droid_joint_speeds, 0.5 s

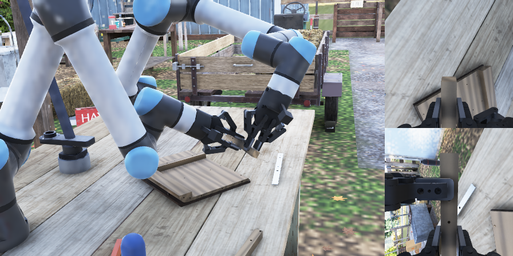R joints 25 30 129 218 82 84, 541 -5 133, 71 49 -51, -40 -31 -86, 18. L joints 20 38 71 91 64 142, 599 -36 140, -40 -31 -86, -71 -49 51, 17. Camera 804 -1100 524, -32 90 -30, 95 32 -5

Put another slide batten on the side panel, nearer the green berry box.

[0.00, 0.00, 0.00, 0.00, 0.00, 0.00, 1.00, 0.00, 0.00, -0.02, -0.02, 0.00, 0.00, 0.58]
